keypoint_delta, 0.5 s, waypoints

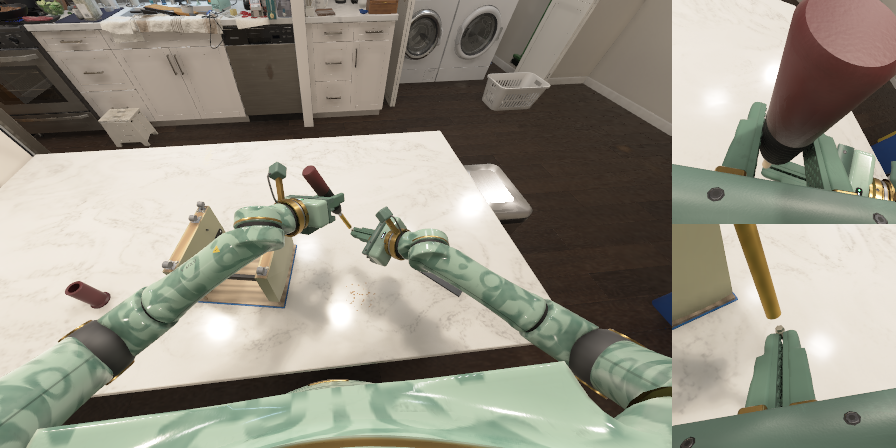R 56 520 368, -61 53 59, 53 -28 80, 2. L -8 396 377, 55 41 73, 83 -37 -42, 29. Base. Camera 680, 0 79 61, 100 0 0

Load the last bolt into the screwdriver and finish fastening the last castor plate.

R495490500503498502498501495 L500499500475511512524490487 B500499500
